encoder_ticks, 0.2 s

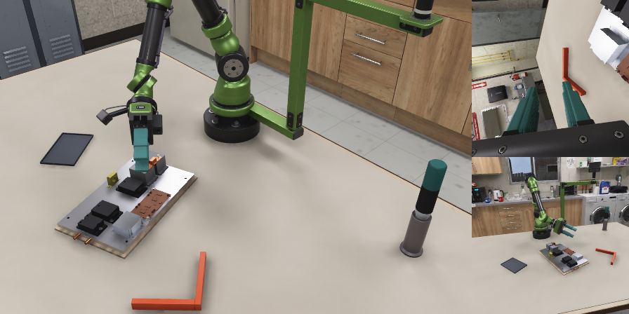R joints 34 20 37 135 -55 -52 -58, 403 165 168, 54 76 -36, -15 -34 -93, 36. Camera 781 890 757, -54 -60 -59, -74 67 0
2440,2273,2474,3589,1420,1459,1390,36

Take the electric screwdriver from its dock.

2425,2254,2499,3583,1432,1519,1493,36
